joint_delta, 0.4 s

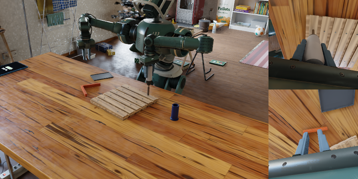R joints 116 69 -105 117 -77 95 -14, 386 -301 944, 0 1 -100, -88 47 1, 23. L joints 114 48 -101 130 -74 86 -24, 326 156 930, 1 1 -100, 97 -25 0, 37. Torso joints 295. Base. Camera 1589 964 1592, -72 -52 -45, -59 80 2

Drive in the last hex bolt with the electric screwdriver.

R500500500500500500499500 L499494501500501498505464
